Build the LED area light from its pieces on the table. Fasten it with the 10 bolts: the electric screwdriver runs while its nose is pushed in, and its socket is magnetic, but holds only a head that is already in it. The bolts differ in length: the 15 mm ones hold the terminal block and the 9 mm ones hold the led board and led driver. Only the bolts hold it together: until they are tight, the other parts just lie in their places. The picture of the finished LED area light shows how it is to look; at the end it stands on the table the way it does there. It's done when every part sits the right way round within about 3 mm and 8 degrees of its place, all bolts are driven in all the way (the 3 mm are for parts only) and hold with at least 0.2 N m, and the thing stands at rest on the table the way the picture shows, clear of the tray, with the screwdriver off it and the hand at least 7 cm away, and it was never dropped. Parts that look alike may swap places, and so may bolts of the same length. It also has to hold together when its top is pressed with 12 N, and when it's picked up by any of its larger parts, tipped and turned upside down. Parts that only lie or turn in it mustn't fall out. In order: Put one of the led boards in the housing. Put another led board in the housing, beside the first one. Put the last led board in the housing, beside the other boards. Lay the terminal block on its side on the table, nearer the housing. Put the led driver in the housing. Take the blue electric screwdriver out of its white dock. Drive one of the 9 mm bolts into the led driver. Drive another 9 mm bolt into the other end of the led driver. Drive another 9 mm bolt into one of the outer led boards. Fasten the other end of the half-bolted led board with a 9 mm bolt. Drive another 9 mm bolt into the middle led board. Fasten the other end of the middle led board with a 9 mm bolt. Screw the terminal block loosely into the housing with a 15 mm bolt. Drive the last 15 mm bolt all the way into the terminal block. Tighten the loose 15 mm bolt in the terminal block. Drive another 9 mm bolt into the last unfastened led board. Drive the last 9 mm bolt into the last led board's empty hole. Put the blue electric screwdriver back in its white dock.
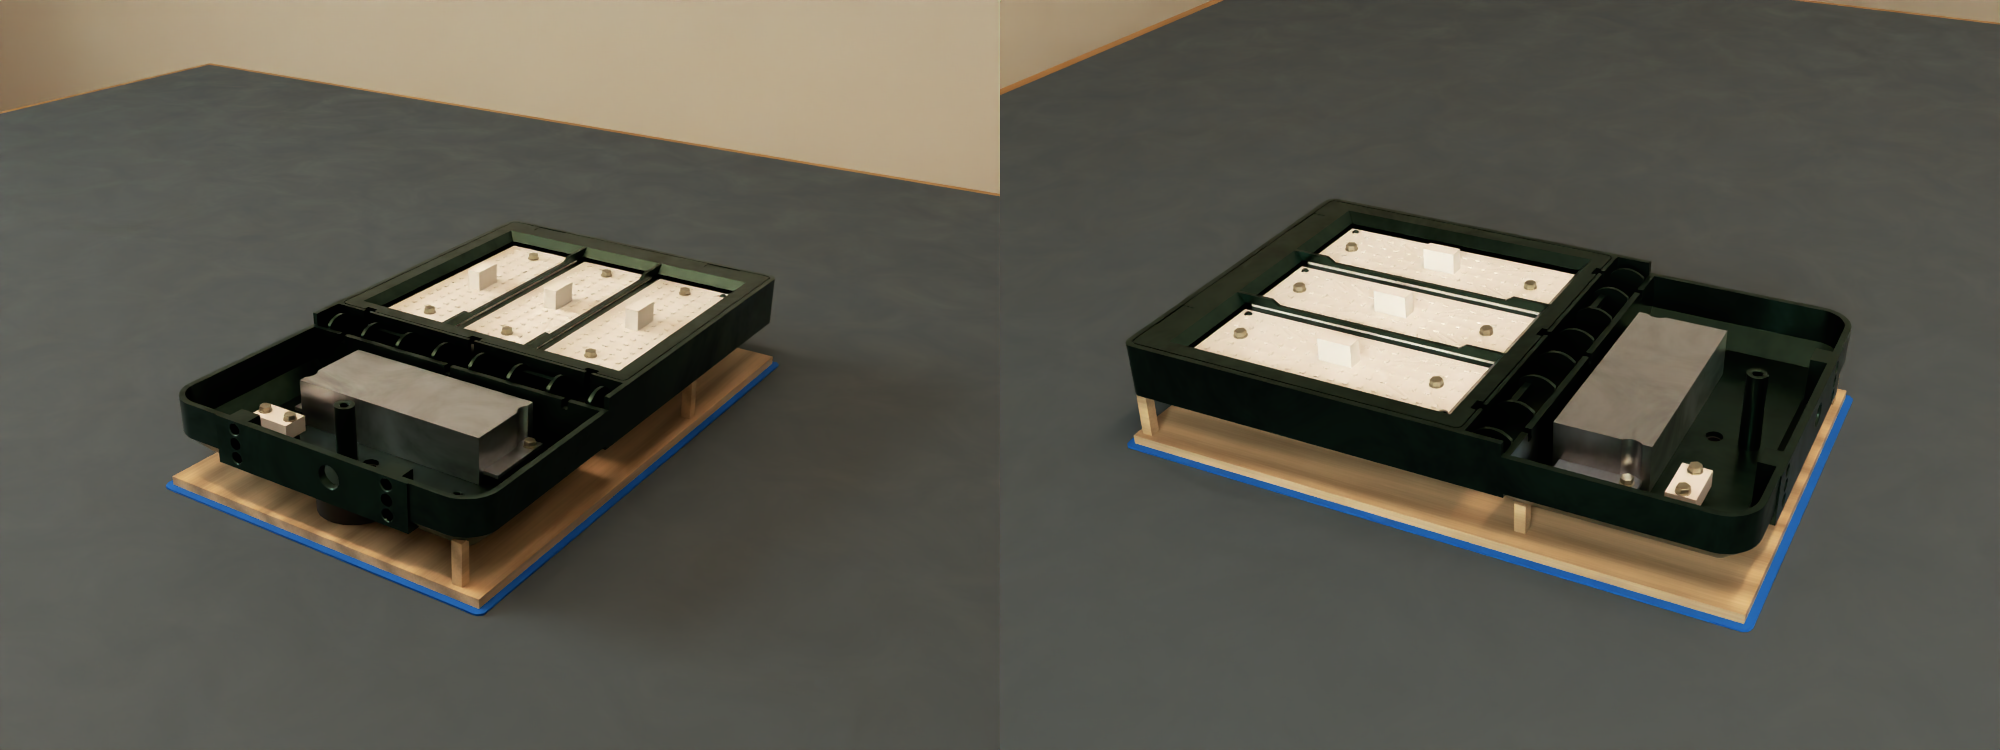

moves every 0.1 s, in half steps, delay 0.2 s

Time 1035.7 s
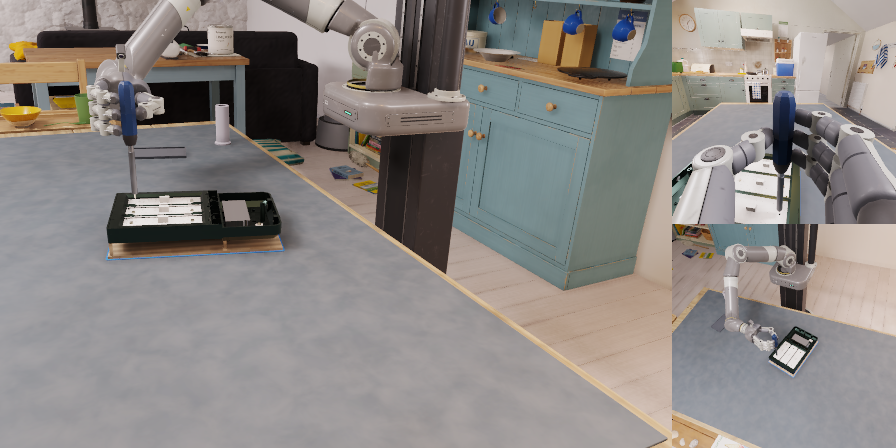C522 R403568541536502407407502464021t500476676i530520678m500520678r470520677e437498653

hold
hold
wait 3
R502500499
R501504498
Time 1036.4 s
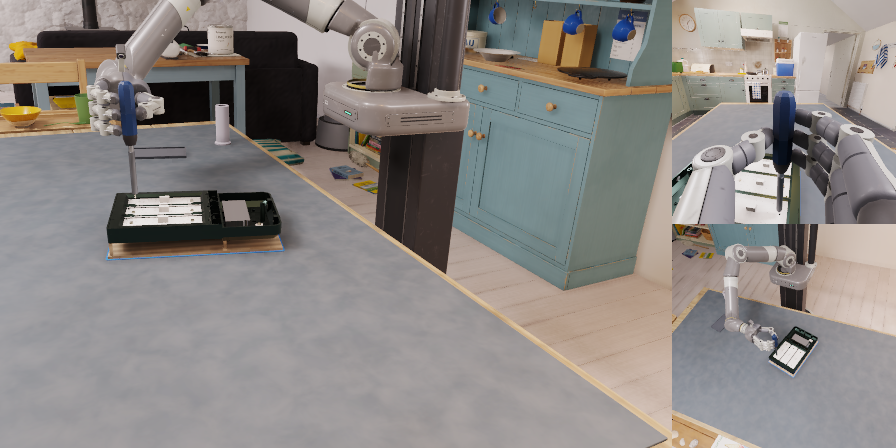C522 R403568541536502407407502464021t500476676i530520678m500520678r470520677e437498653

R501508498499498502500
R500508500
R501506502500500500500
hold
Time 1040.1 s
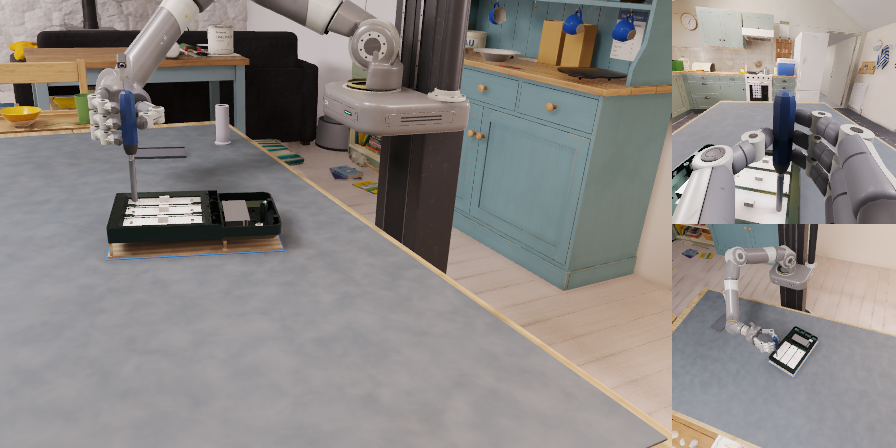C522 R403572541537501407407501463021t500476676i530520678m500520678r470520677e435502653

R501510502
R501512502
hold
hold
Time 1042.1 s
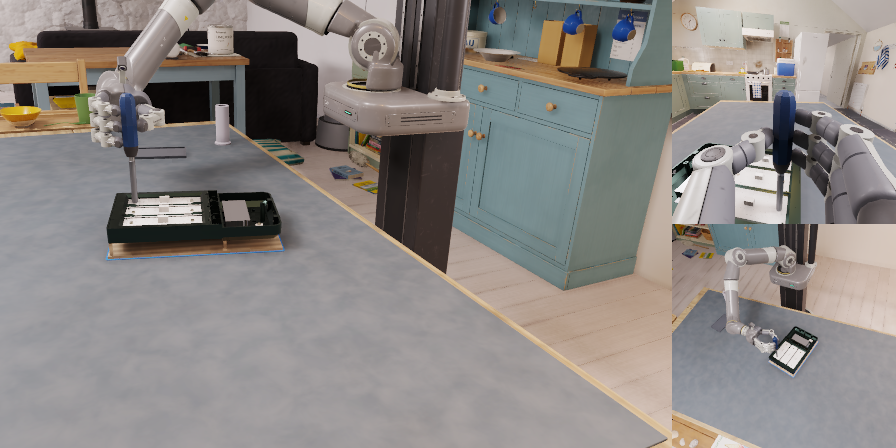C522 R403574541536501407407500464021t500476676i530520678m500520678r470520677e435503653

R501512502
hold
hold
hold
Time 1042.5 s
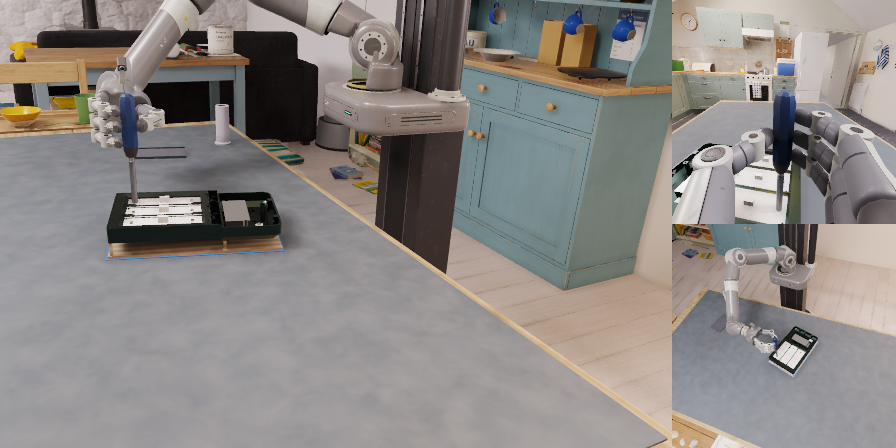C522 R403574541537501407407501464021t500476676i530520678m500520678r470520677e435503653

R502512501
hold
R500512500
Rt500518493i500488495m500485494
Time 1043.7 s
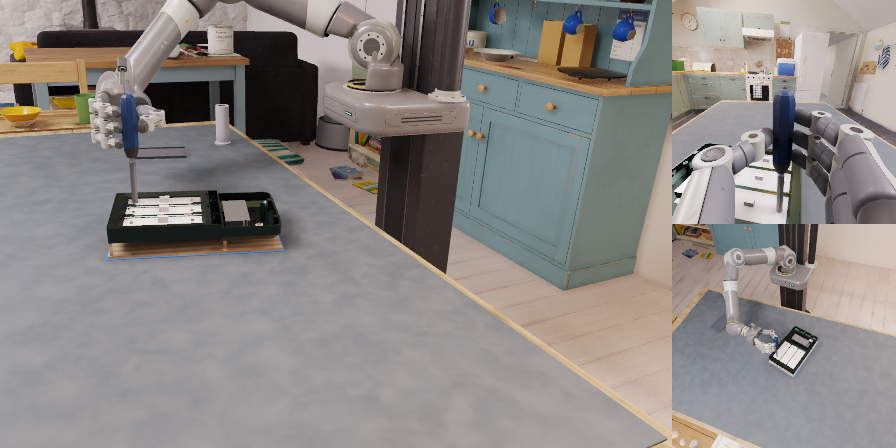C522 R403574541536501407407501464021t500475676i530519678m500520678r470520677e434507658

hold
hold
hold
hold
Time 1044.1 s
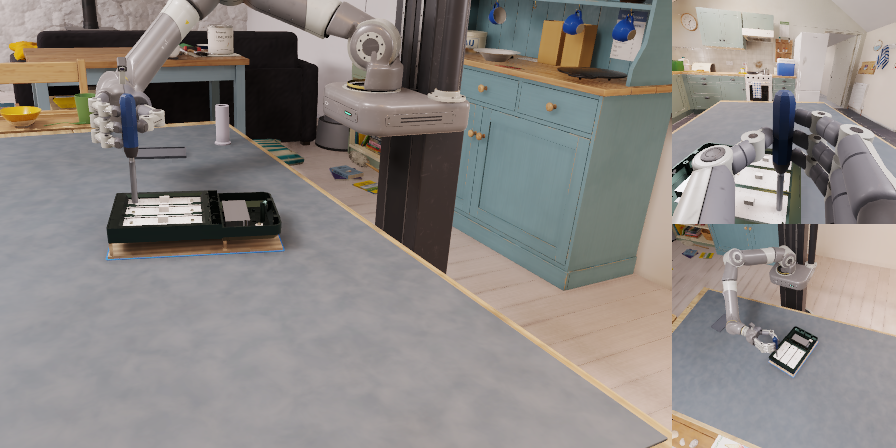C522 R403574541536501407407501464021t500475676i530519678m500520678r470520677e434507658

hold
hold
hold
hold
hold
hold
hold
hold
hold
hold
hold
hold
hold
hold
hold
Rt500520492
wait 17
R502506499
R500490500
R501472502
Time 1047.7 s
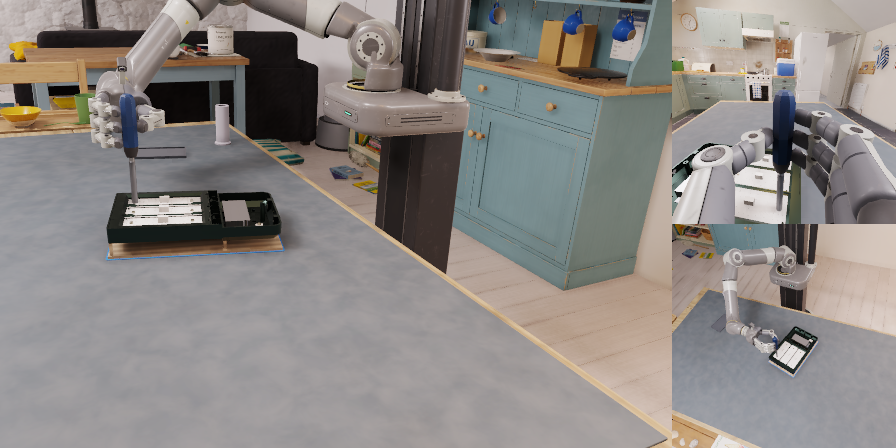C522 R403574541536501407407501464021t500475676i530519678m500520678r470520677e434507659

R501452510
R504444528500502500500
R508462562500506500500
R510482589500510500500
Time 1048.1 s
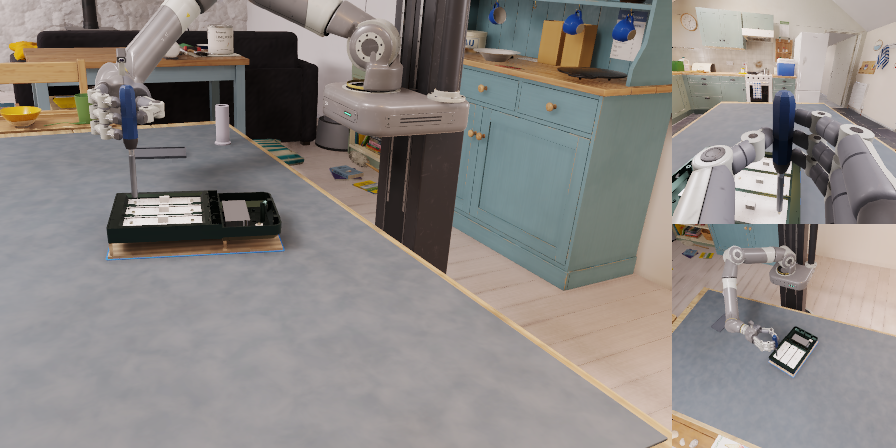C522 R403566543536502407407501464021t500475676i530519678m500520678r470520677e438499661

R510488601498510501500
R512488601498508501500
R512490601500508500500
R512492601500508500500
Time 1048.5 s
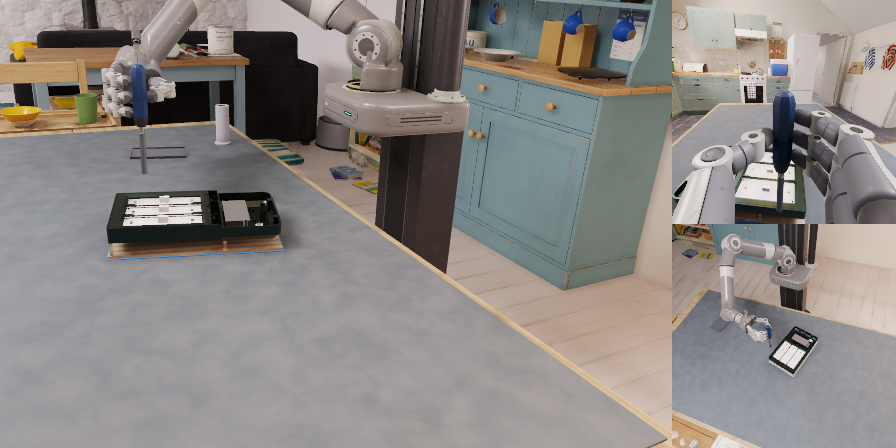C522 R405562562529502404404500471021t500475676i530519678m500520678r470520677e446491676

R512492601498508499500
R512494601500508500500
R512490601500508500500
R512490601498508501500
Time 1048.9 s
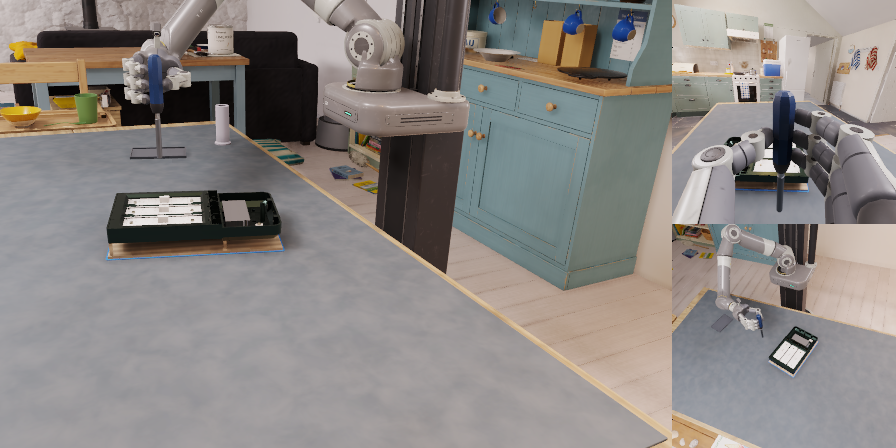C522 R407560585521502402402501479021t500475676i530519678m500520678r470520677e457485688

R512492601498510501500
R514492600499508498500
R514490600499508498500
R513492598500508500500
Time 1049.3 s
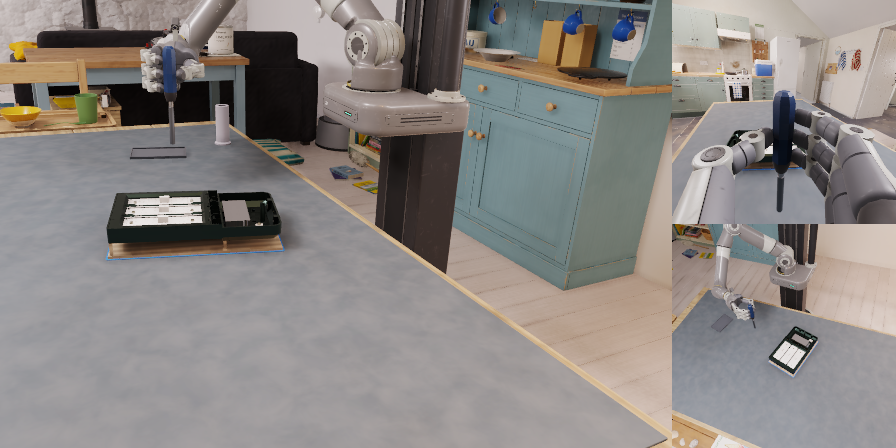C522 R410558607513502401401500487021t500475676i530519678m500520678r470520677e468481698

R512492601498508501500i500491497
R510490601498508501500
R508490602500510500500
R508488602500510500500
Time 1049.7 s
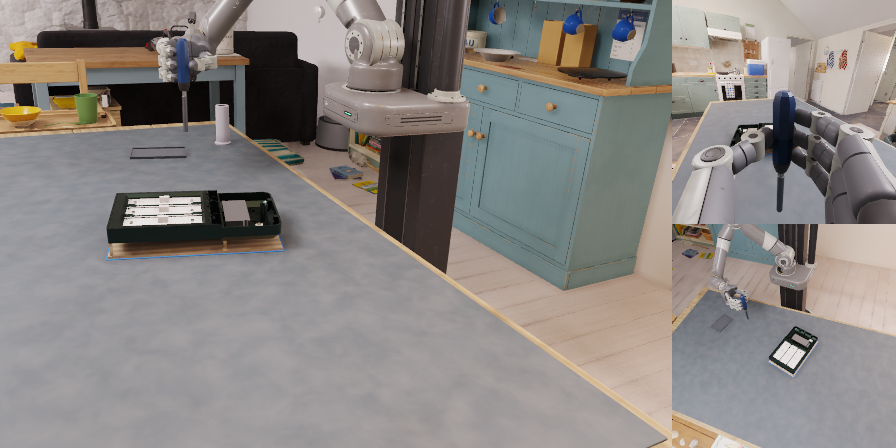C522 R412556629505502400400500495021t500475676i530519678m500520678r470520677e479479706

R510488601498508501500
R510490601498508499500
R509490600499508498500
R511490599500510500500
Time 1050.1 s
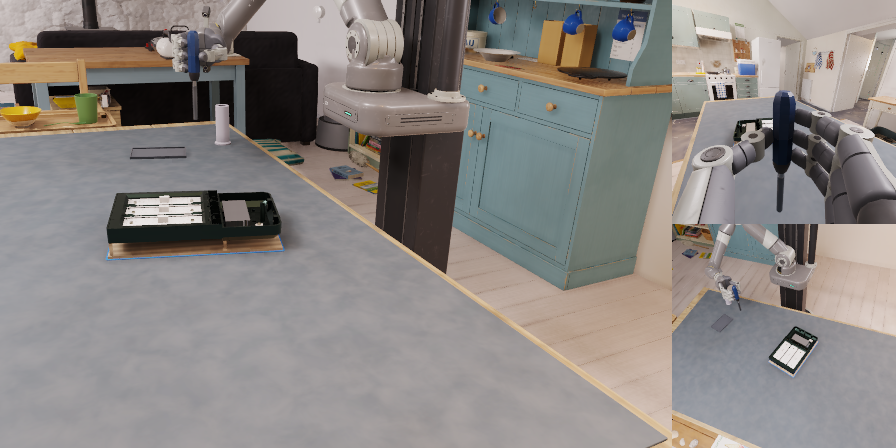C522 R414554652497502400400500503021t500475676i530519678m500520678r470520677e488479712

R512490601498510501500
R512490601498508501500
R511490599500510500500
R511490597500510500500
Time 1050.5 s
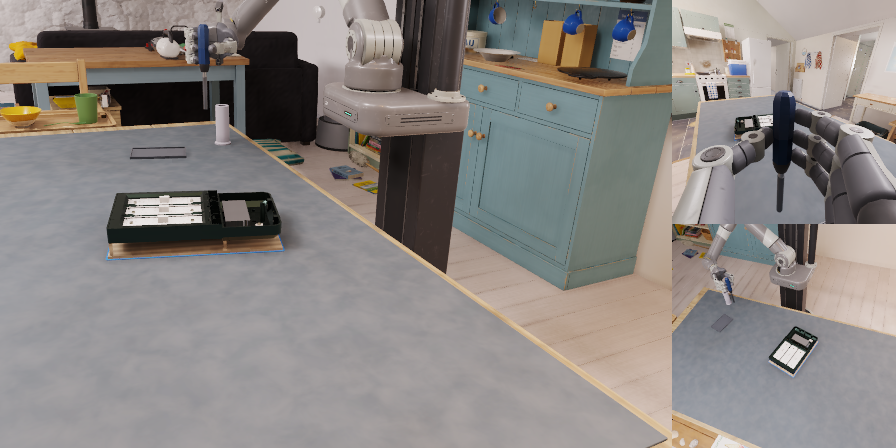C522 R416551675489502401401500511021t500475676i530519678m500520678r470520677e496482718

R511490597498510501500e512516519
R510492595498508501500e503516516
R506496582500508500500
R506506561500506500500
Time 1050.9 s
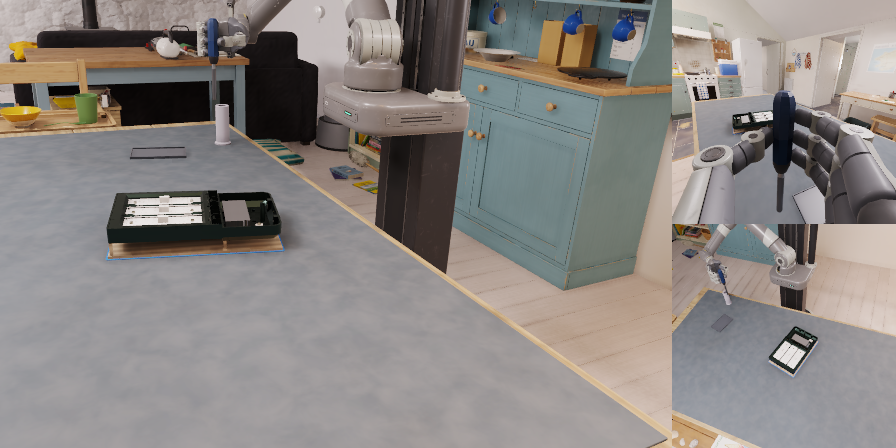C522 R418549697481502402402500519021t500476676i530519678m500520678r470520677e499485723

R504522532
R500528508
R499518498
hold
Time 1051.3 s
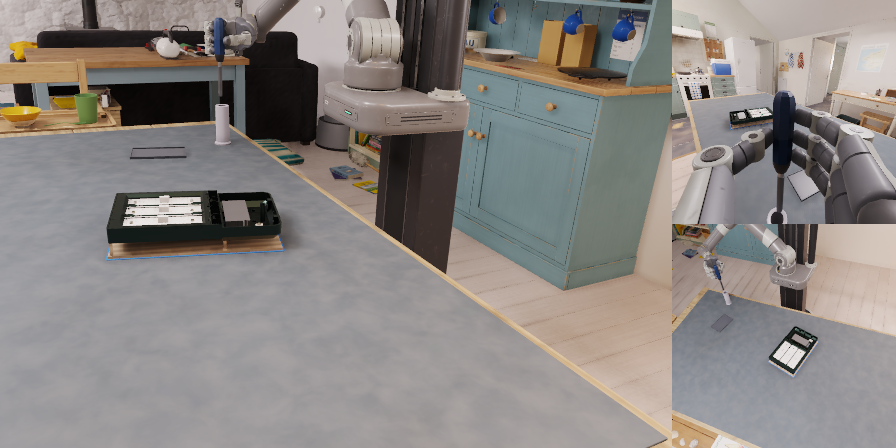C522 R419552708478502402402500522021t500476676i530519678m500520678r470520677e500491727

hold
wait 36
R502500499
R504508501498502501500
R509518501
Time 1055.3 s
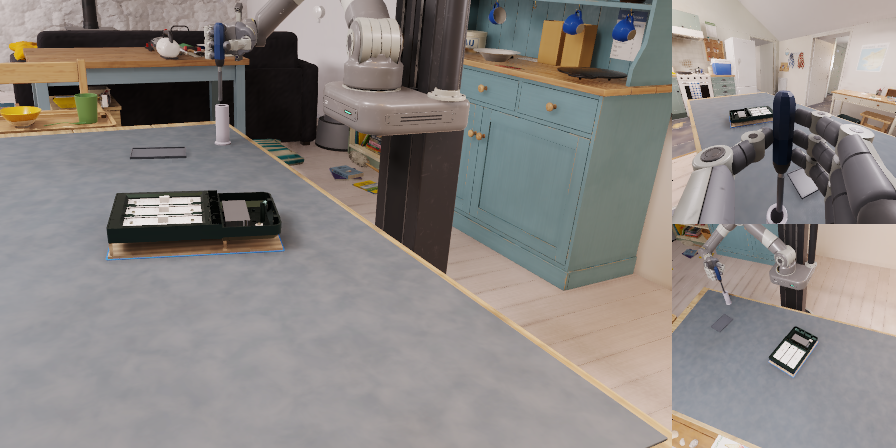C522 R419554708478502402402500522021t500476676i530519678m500520678r470520677e500491727

R507534502
R504550501
R502560499499500498500
R499562498
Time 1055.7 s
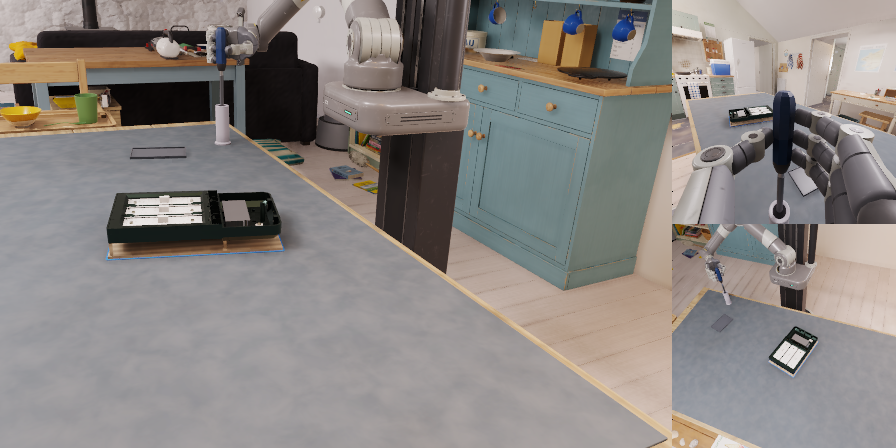C522 R420560708477501403403500523021t500476676i530519678m500520678r470520677e500496729

R499560498
R500558500
R500550500
R500536500
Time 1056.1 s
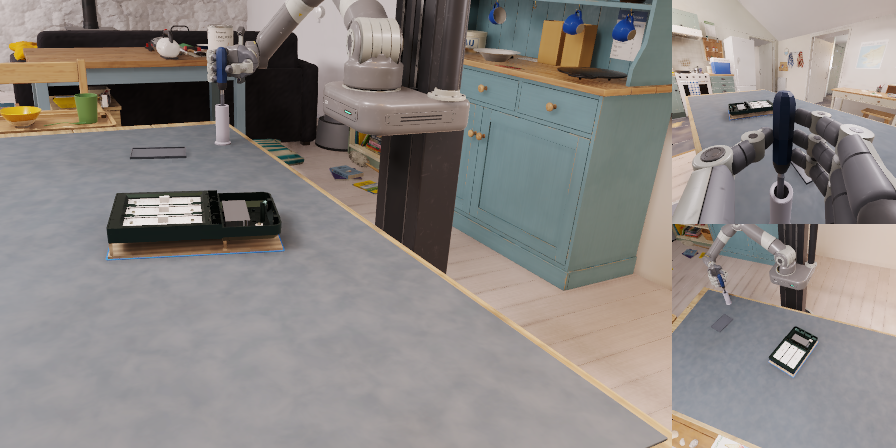C522 R420573708478500403403501522021t500476676i530519678m500520678r470520677e497505733

R499518498
Rr500490496
hold
hold
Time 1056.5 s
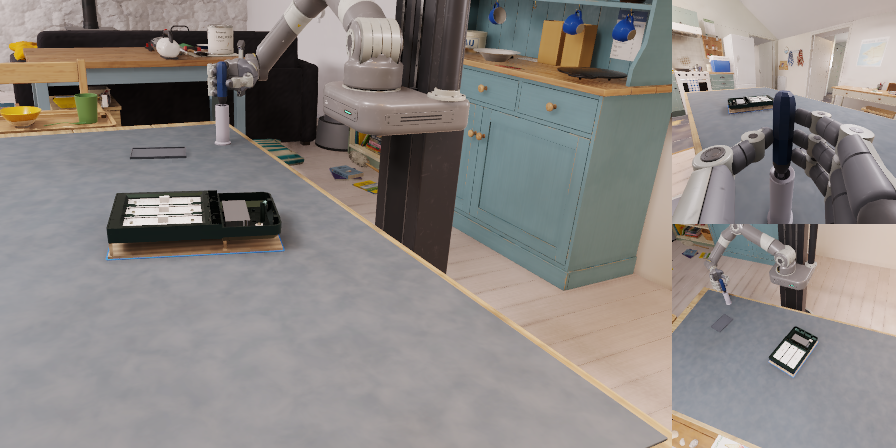C522 R420580708478500403403501522021t500476676i530519678m500520678r470520677e496508734

hold
hold
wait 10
R500502500
R499504502
